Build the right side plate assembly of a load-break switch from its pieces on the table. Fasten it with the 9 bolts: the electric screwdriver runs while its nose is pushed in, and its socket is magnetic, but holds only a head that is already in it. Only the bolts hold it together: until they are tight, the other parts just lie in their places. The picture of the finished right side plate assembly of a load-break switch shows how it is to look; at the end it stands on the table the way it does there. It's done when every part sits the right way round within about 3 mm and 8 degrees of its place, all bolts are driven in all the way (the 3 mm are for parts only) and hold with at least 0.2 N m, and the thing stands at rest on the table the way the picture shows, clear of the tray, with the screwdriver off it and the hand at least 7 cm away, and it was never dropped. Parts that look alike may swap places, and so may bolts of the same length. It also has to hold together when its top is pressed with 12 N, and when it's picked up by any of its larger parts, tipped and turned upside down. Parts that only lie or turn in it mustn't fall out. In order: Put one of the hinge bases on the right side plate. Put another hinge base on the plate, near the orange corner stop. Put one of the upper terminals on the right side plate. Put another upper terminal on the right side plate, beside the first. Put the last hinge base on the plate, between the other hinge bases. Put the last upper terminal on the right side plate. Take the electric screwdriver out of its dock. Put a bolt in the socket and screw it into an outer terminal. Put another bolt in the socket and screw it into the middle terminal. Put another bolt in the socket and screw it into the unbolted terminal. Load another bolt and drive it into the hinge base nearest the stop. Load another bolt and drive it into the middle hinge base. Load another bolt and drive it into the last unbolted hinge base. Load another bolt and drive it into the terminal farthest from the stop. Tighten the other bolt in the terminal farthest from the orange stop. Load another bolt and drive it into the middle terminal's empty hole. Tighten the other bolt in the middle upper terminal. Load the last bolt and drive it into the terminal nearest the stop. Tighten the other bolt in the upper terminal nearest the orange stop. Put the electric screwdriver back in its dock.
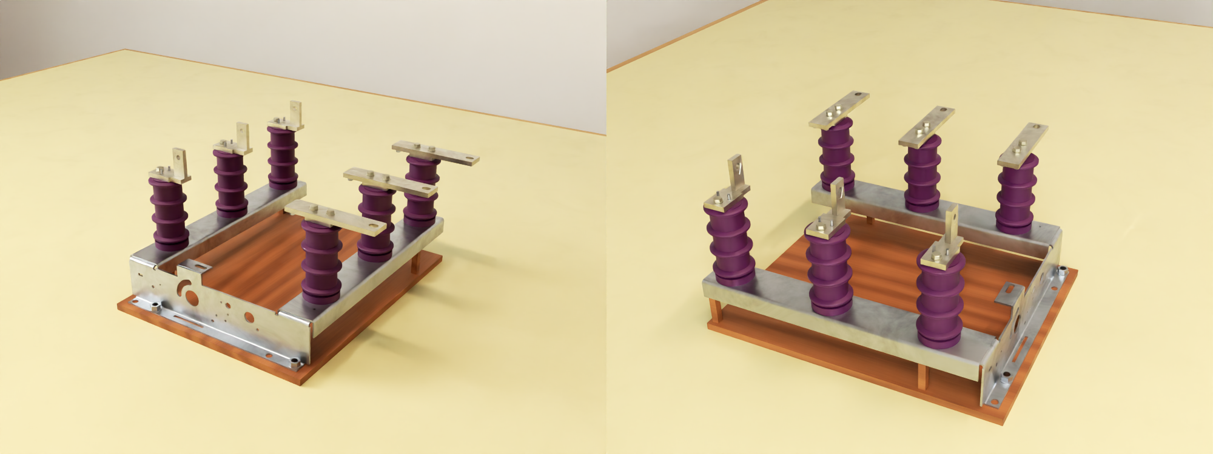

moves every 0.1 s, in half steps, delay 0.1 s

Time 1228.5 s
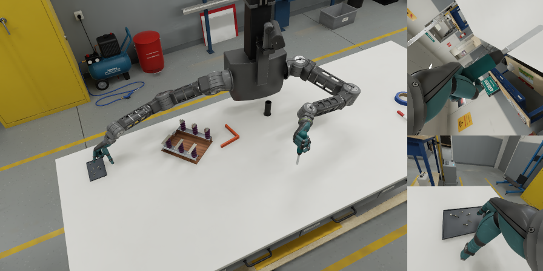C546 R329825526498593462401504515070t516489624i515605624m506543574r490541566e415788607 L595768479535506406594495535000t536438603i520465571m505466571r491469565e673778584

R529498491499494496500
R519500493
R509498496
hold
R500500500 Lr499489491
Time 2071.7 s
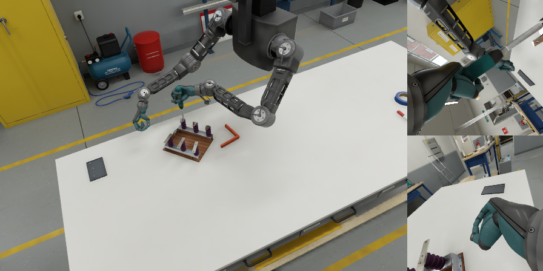C546 R389804562550560437416515448000t517539605i519551608m507543569r490541562e455758660 L432760572428504431569498428000t536437603i520464570m505465569r491468563e548757526

hold
hold
Lr499491490
hold
hold
hold
hold
hold
hold
hold
hold
hold
hold
Li501492487
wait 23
Lm501488489
hold
hold
hold
hold
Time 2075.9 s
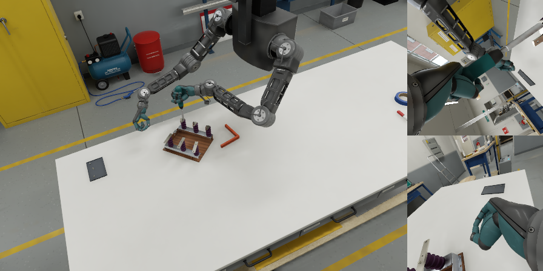C546 R389804562550560437416515448000t517539605i519551608m507543569r490541562e455758660 L432760572428503431569498428000t536437603i520464570m505465569r491468564e548757526

Lm499489489
hold
hold
hold
hold
Lr499491491
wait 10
Lr500491490
hold
hold
Lr499491490
hold
hold
hold
hold
hold
L500500500m500488490
L500500498
hold
L501500498
hold
L502500500m500489489
L500500502
L497500505
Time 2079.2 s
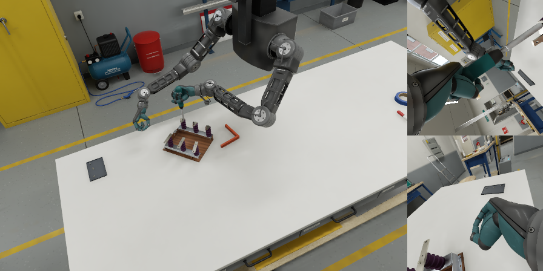C546 R389804562550560437416515448000t517539605i519551608m507543569r490541562e455758660 L432760572428504431569498428000t536437603i520464570m506465570r491468564e549757526

L495500503i502492488
L496500499
L497500497
L499500496
L501500496
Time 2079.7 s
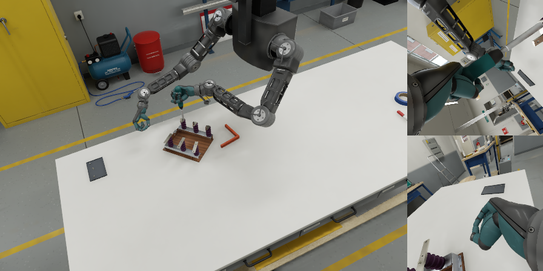C546 R389804562550560437416515448000t517539605i519551608m507543569r490541562e455758660 L431760572428504431569498428000t536437603i520464570m506465570r491468564e548756526

L503500497
L506500501
L503500503
L499500506i501492487
L497500505
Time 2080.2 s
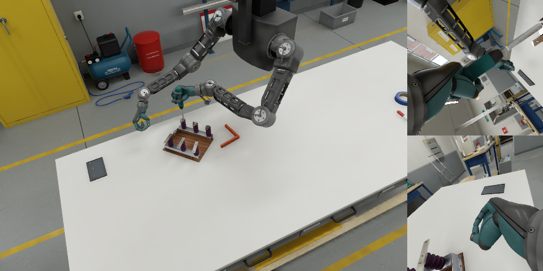C546 R389804562550560437416515448000t517539605i519551608m507543569r490541562e455758660 L432760572428504431569498428000t536437603i520464570m506465570r491468564e549757526

L495500503
Lr500491489
hold
hold
hold
hold
hold
hold
hold
Lr499491490
hold
hold
hold
hold
Lm500489489
hold
hold
hold
hold
hold
hold
hold
hold
Li501491488
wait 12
L501500498
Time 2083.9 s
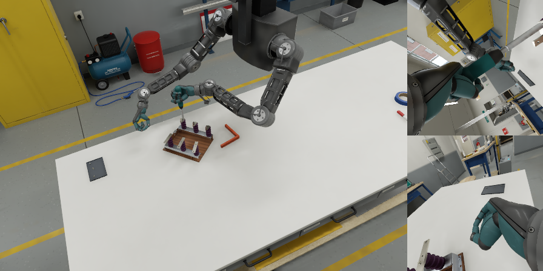C546 R389804562550560437416515448000t517539605i519551608m507543569r490541562e455758660 L431760572428504431569497428000t536437603i520464570m506465569r491468564e548757526

hold
L503500495
L503498495
hold
hold
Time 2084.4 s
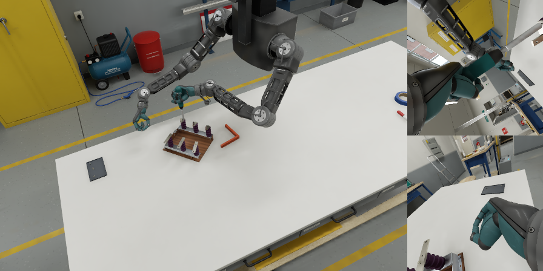C546 R389804562550560437416515448000t517539605i519551608m507543569r490541562e455758660 L432760572428504431569498428000t536437603i520464570m506465569r491468564e549757526

hold
hold
hold
L500500498
hold
hold
Li501492487
hold
hold
hold
hold
hold
hold
Lm499489489
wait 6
Lm500489489
hold
hold
hold
hold
hold
Li502492487
hold
hold
hold
Li501492487
hold
L500502500
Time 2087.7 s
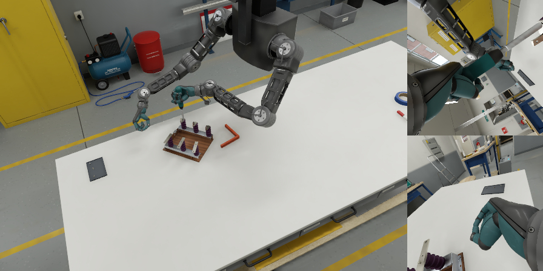C546 R389804562550560437416515448000t517539605i519551608m507543569r490541562e455758660 L432760572428504431569498428000t536437603i520464570m505465569r491468564e549757526

L499504502
L499508502
hold
L500508500m500489489
L500508500
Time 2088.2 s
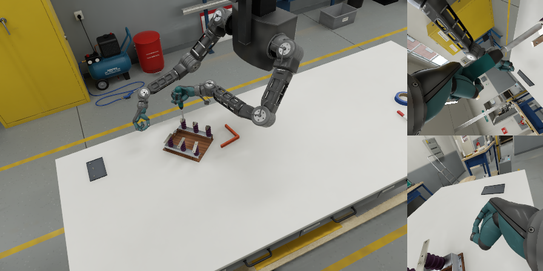C546 R388804562550560437416515448000t517539605i519551608m507543569r490541562e455758660 L432761572428504431569498428000t536437603i520464570m505465569r491468564e549757526

L500508500
L500508500
L500508500
hold
L500508500
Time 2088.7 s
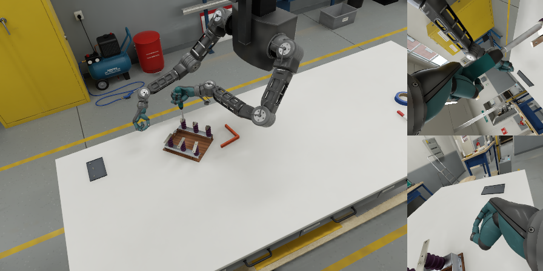C546 R388804562550560437416515448000t517539605i519551608m507543569r490541562e455758660 L431761572428505431569498428000t536437603i520464570m505465569r491468564e549757526

hold
L501508498
L501508498
hold
L500510500
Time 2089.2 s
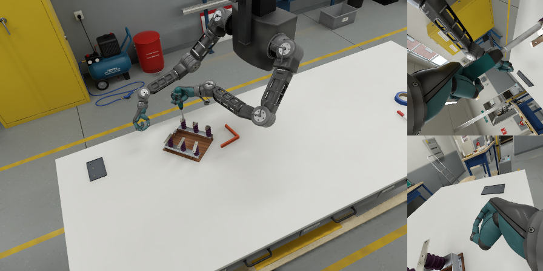C546 R388804562550560437416515448000t517539605i519551608m507543569r490541562e455758660 L431761572428505431569498428000t536437603i520464570m505465569r491468564e549757526

hold
Lm501488489
hold
L502508500
hold
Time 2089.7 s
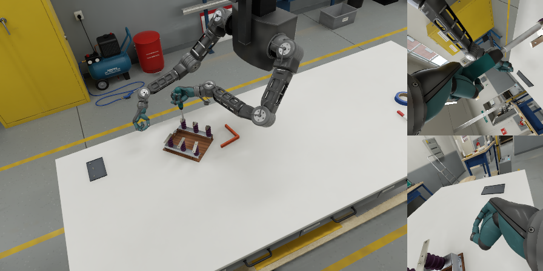C546 R388804562550560437416515448000t517539605i519551608m507543569r490541562e455758660 L431762572428505431569498428000t536437603i520464570m506465569r491468564e549757527

hold
L502510500
Lm500488489
hold
Li501491488
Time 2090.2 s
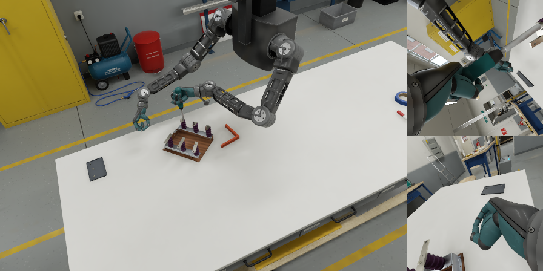C546 R388804562550560437416515448000t517539605i519551608m507543569r490541562e455758660 L431762572428505431569498428000t536437603i520464570m506465569r491468564e549757527

hold
L502510500
Lm499488489
hold
hold
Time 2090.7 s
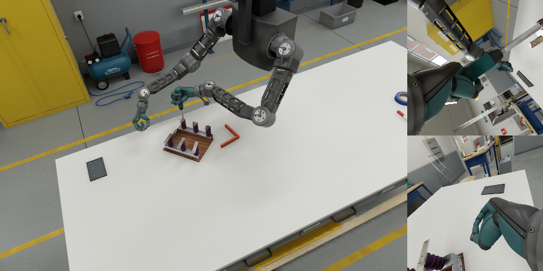C546 R388804562550560437416515448000t517539605i519551608m507543569r490541562e455758660 L431762572428505431569498428000t536437603i520464570m505465569r491468564e549757527

hold
L502510500
hold
hold
hold
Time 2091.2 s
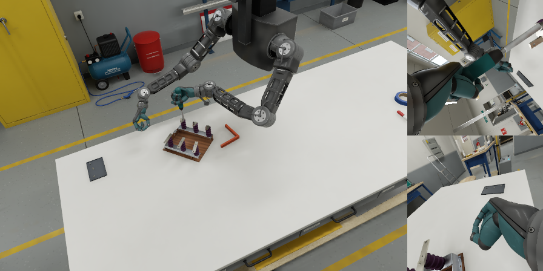C546 R388804562550560437416515448000t517539605i519551608m507543569r490541562e455758660 L431762572428505431569498428000t536437603i520464570m505465569r491468564e549757527

hold
L500510500m500488490
hold
hold
hold
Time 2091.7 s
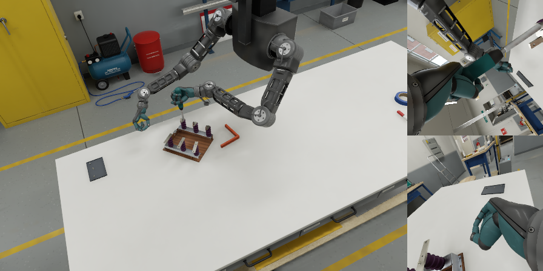C546 R388804562550560437416515448000t517539605i519551608m507543569r490541562e455758660 L431762572428505431569498428000t536437603i520464570m505465570r491468564e549757527

Lm501489489
hold
L502510500
Lr500491489
hold
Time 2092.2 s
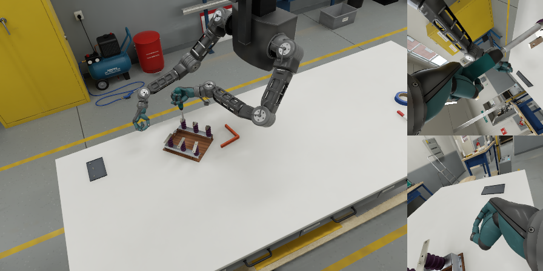C546 R388804562550560437416515448000t517539605i519551608m507543569r490541562e455758660 L431762572428505431569498428000t536437603i520464570m506465569r491468564e549757527

Li502491488
hold
hold
hold
Lm500489489
hold
hold
hold
Lm499489489
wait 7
Lm500488489e612642697
Lr499491490
Li501491488
L509512485
L502504491m501489490
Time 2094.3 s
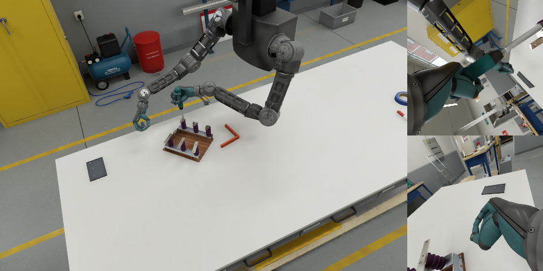C546 R389804563550560437416515448000t517539605i519551608m507543569r490541562e455758660 L431762573427505432568497427000t536437603i520464570m505465569r491468563e561774548

L501502496
L504502501
L502498501
L502496501
L502496501
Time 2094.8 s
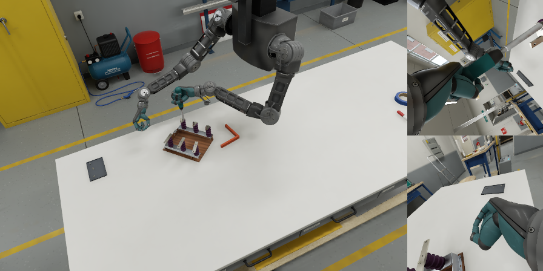C546 R389804562550560437416515448000t517539605i519551608m507543569r490541562e455759660 L432761572428505431569498428000t536437603i520464570m506465569r491468563e562775551

L502496501500498500500
L502494501500496500500
L502494501500494500500
L502492500m499489489
L500494500502498500500
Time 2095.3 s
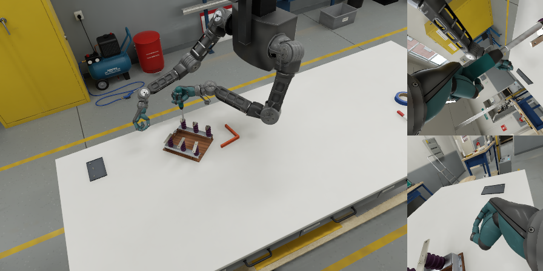C546 R389804562550560437416515448000t517539605i519551608m507543569r490541562e455759660 L432761572430503429571498430000t536437603i520464570m506465569r491468563e563775552

hold
L500498500
L500496500
hold
L498496500
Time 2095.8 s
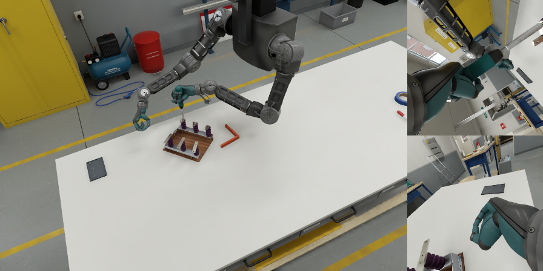C546 R389804562550560437416515448000t517539605i519551608m507543569r490541562e455758660 L433760572431504428572498431000t536437603i520464570m505465569r491468563e562775553

hold
L500498500
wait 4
Lm500489489
hold
Li502492487
hold
L500498500
L500496500
L500494500
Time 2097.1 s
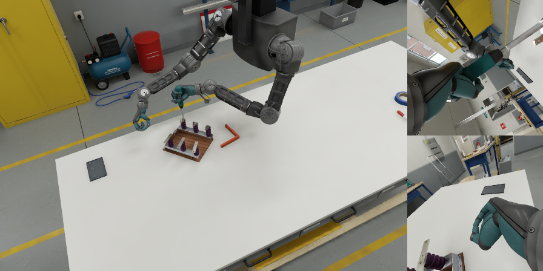C546 R389804562550560437416515448000t517539605i519551608m507543569r490541562e455758660 L433759572431504428572498431000t536437603i520464570m505465569r491468563e562775553

hold
L498496500i501492487
hold
hold
hold
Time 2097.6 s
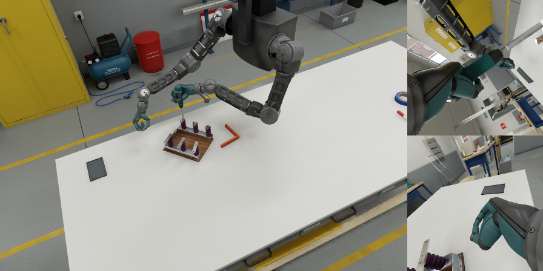C546 R389804562550560437416515448000t517539605i519551608m507543569r490541562e455758660 L432758572431504428572498431000t536437603i520464570m506465569r491468563e562775552

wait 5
Lm501489490
hold
L500496500
L500490500
L500482500
L500474498m500489489
L500470500
L500470500m499489489
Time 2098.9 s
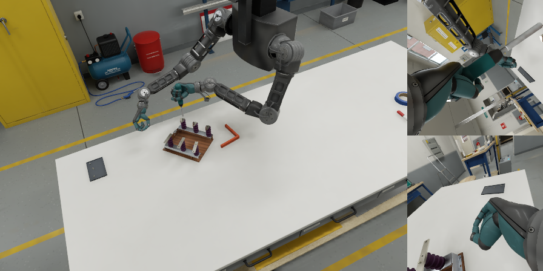C546 R389804562550560437416515448000t517539605i519551608m507543569r490541562e455758660 L433755572431504428572498431000t536437603i520464570m506465569r491468563e561775552

L500476500
L500480500
L498488500
hold
hold
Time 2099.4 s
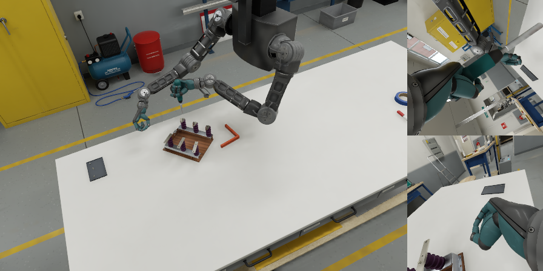C546 R389804562550560437416515448000t517539605i519551608m507543569r490541562e455758660 L433749572431504428572498431000t536437603i520464570m505465569r491468563e558774551

hold
hold
hold
hold
hold
Li501491488
hold
hold
Lm500489490
L500498500
hold
hold
hold
hold
hold
hold
hold
hold
hold
Lm500489489
hold
hold
hold
Li501492487
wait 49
Li502491488
hold
hold
hold
hold
Lr500491491
hold
hold
hold
Li501492487
hold
Lr499491490
hold
hold
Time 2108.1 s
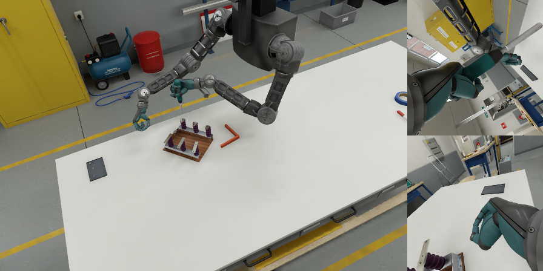C546 R389804562550560437416515448000t517539605i519551608m507543569r490541562e455758660 L432749572431504428572498431000t536437603i520464570m506465569r491468564e558774551

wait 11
Li501492487r499491490
hold
hold
hold
hold
hold
hold
hold
Lm499489489
hold
hold
hold
hold
hold
hold
hold
Lm500489489
hold
hold
hold
hold
hold
hold
Lm500489490
hold
hold
hold
Lr499491489
Lm501489489
hold
hold
hold
hold
Lm500489489
hold
hold
Lm499489490r500491490
hold
hold
hold
hold
Lr499491490
hold
hold
R500498500 L500496500
R500492500 L500486500
R500484500 L500470500
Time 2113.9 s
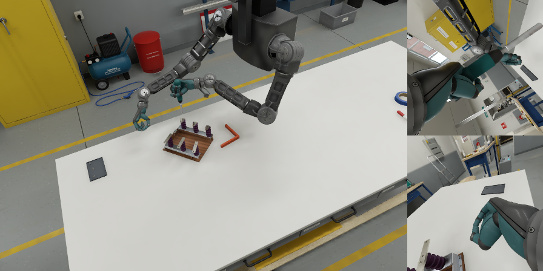C546 R389804562550560437416515448000t517539605i519551608m507543569r490541562e455759660 L433749572431504428572498431000t536437603i520464570m505465569r491468563e558774551

R498472500 L498448500
R498462500 L498428500
R498458500 L498414500
R500462500 L500404500
R500472500 L500398500m500489489e438458472
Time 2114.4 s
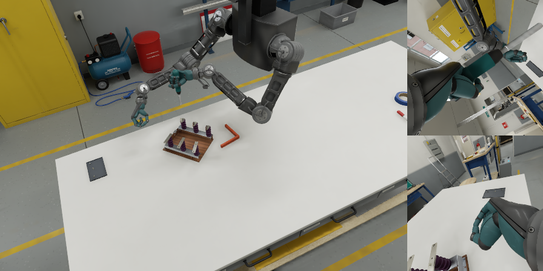C546 R388795562550560437416515448000t517539605i519551608m507543569r490541562e454758663 L432731572431503428572498431000t536437603i520464570m505465569r491468563e551770549

R500482500 L498398500e431442455
L497398497e430432451
R500498498 L500400498e435422452
R500500500 L500400500e438418458
L500404502i501491488e444410456
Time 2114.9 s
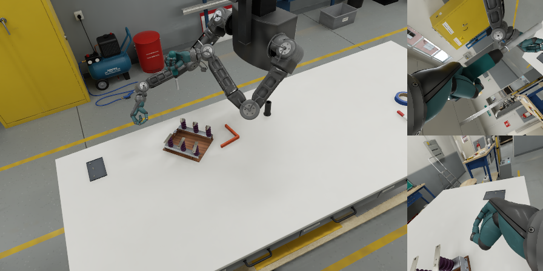C546 R388791562550560437416515448000t517539605i519551608m507543569r490541562e454758664 L432704572431503428572498431000t536437603i520464570m505465569r491468563e534754538

L500414500r499491491e452408456
L501428498e466426471
L500450498e478452487
L500470502
L500486502e495484495
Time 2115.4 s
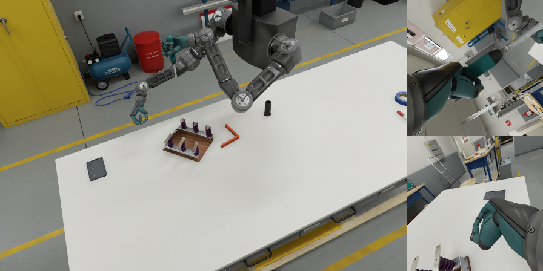C546 R388791562550560437416515448000t517539605i519551608m507543569r490541562e454758664 L433685572431504428572498431000t536437603i520464570m505465569r491468564e523734530

L500494500
hold
hold
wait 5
Lr500491490 B500500502
B500499508
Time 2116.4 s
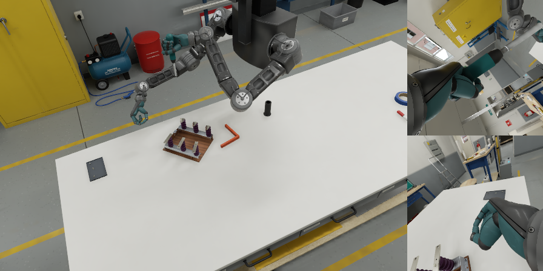C546 R388791562550560437416515448000t517539605i519551608m507543569r490541562e454758664 L433684572431504428572498431000t536437603i520464570m505465569r491468564e522732529

B500499516
B500499525
Li501492487m500489490 B500498534
Lr499491490 B499497542
B498496550
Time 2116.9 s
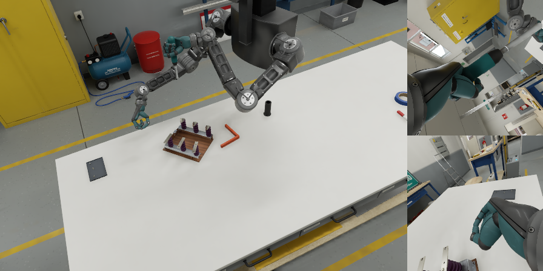C546 R393792551554560441420515442000t517539605i519551608m507543569r490541562e451758657 L437684564436504423577498436000t536437603i520464570m505465569r491468564e529732527

B499496556
B499496562
B498496567
B498495572
B497495576
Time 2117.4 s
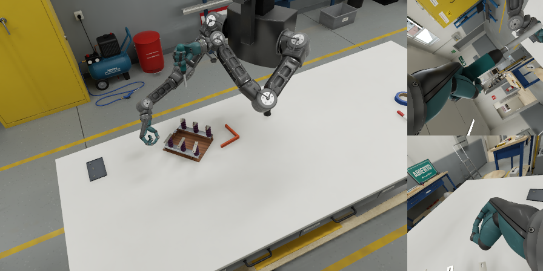C546 R413791520566560454435515426000t517539605i519551608m507543569r490541562e447758636 L453684542455503411589498454000t536437603i520464570m505465569r491468564e551732527

B496495579
B497495581
B496495582
B495495581
B496495580
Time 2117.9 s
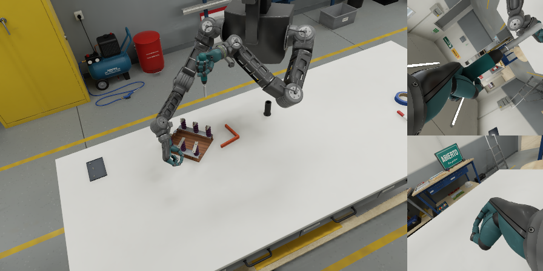C546 R451791486577560476460515410000t517539605i519551608m507543569r490541562e449758607 L483684519483503402599498483000t536437603i520464570m505465569r491468564e581732534

B496496578
B495497576
Lm500489489 B495497572
B496497567
B496498561
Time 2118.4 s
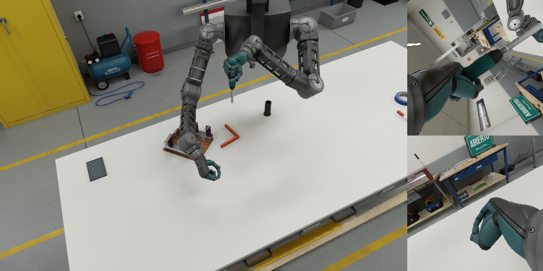C546 R498792467580560500488515402000t517539605i519551608m507543569r490541562e459758582 L518684507512504401599498512000t536437603i520464570m505465569r491468564e607732550

B496499555
B497499548
L500500500502498500500 B498499541
B498499533
B498500525
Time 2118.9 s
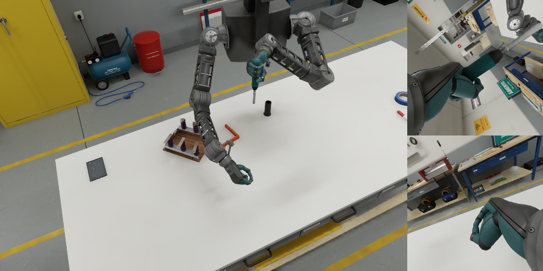C546 R532792462579560516508515401000t517539605i519551608m507543569r490541562e471758566 L544685505532504405595498532000t536437603i520464570m506465569r491468564e623732565

B499500516
B500499507
hold
hold
hold
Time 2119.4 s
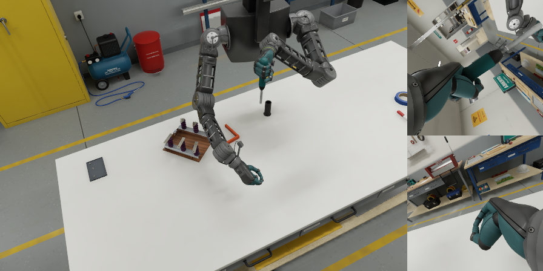C546 R540791461578560519513515402000t517539605i519551608m507543569r490541562e475758563 L550684505538504407593498538000t536437603i520464570m506465569r491468564e626732569

hold
hold
hold
hold
hold
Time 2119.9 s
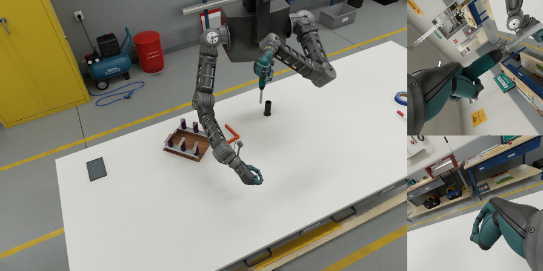C546 R541791461578560519513515402000t517539605i519551608m507543569r490541562e475758563 L550684505538504407593498538000t536437603i520464570m506465569r491468564e626732569

Lr499491489
Li502492487
hold
hold
Lr499491490
Li501492487
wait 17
Lr500491491
hold
hold
hold
hold
hold
hold
hold
hold
hold
Lr499491490
hold
R492498502498502500500t501496505i499504506m500500501r500500501
R479496505499504502500t500477518i496525518m500500502r500500502
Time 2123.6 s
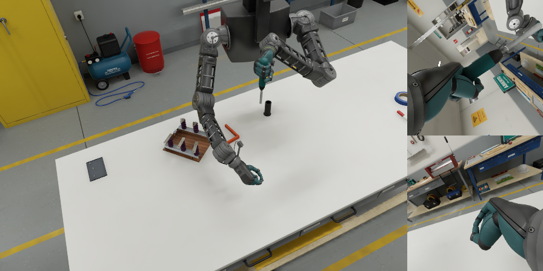C546 R541791461578560519513515402000t517539606i519551608m507543569r490541562e475758563 L550684505538504407593498538000t536437603i520464570m506465569r491468563e626732569

R458494512496508507500t498456518i496548516r500499504
R440490517494514510500t498460511i497546507m500500502 Li501491487
R424488525492518510500t499473501i500528499m500500503r500500502
R411484530491520513500t499487498i501511498
R403482532491522515500
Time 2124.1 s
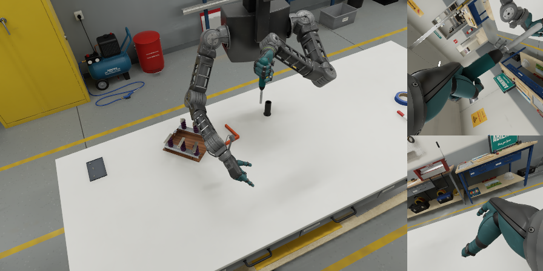C546 R525789466574566506500510401066t516493624i515604624m507543573r490540566e464761572 L550684505538504407593498538000t536437603i520464570m506465569r491468563e626732569

R403482532491524515500i500501500
R405484532493524512500
R404486530493524512500
R404486530493524514500
R404484530495524512500
